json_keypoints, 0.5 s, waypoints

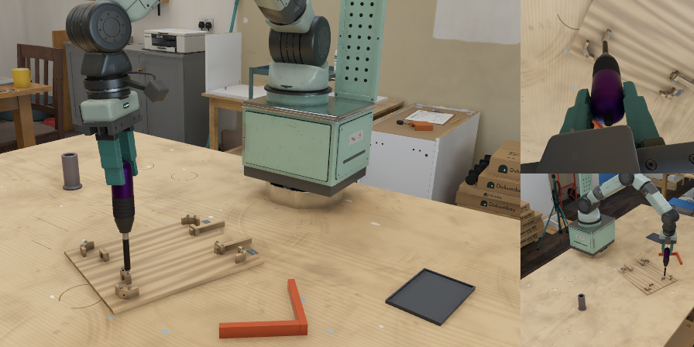R 566 -14 209, -4 8 -100, -93 -38 0, 34. Camera 1094 614 485, -78 -53 -33, -57 82 2
{"arm": {"points": [571.1, -23.8, 328.8, 591.6, -3.5, 209.2, 541.3, -24.1, 209.4]}}

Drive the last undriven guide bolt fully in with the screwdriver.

{"arm": {"points": [571.1, -24.0, 322.1, 575.7, -10.3, 202.5, 557.2, -17.8, 202.6]}}
